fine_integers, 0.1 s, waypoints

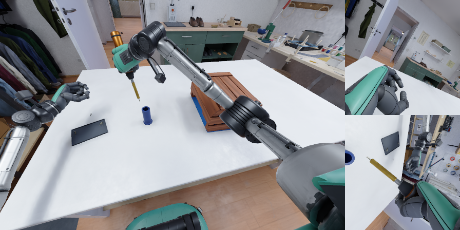R 660 30 1017, 86 -6 -51, -11 95 -29, 0, tips 34 64 102, 20 39 66, 5 38 66, -9 34 62, -22 32 59. L 670 228 917, 37 -89 -27, -92 -30 -25, 1, tips 18 -35 106, 18 -59 108, 7 -44 74, -10 -40 66, -21 -39 59. Base. Head -14 37. Camera 163 -21 1243, 65 -19 -74, -23 -97 4
66048,3009,101674,-2900,20900,-2423,0,3445,6447,10220,2027,3887,6622,527,3751,6632,-930,3383,6179,-2186,3213,5899,66966,22772,91678,16150,-14195,14634,141,1769,-3488,10619,1828,-5906,10758,657,-4352,7381,-995,-4011,6578,-2142,-3942,5906,0,0,0,-2395,6519

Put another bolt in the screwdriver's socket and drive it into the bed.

64426,-1470,101091,-3787,22522,-2601,0,3412,6489,10218,2096,4586,5712,539,4755,5838,-1084,4378,5458,-2223,4195,4788,68048,27426,91649,18233,-15028,13561,140,1799,-3532,10650,1827,-5894,10748,654,-4361,7401,-998,-4003,6576,-2099,-3947,5824,-3,14,0,-2391,6514
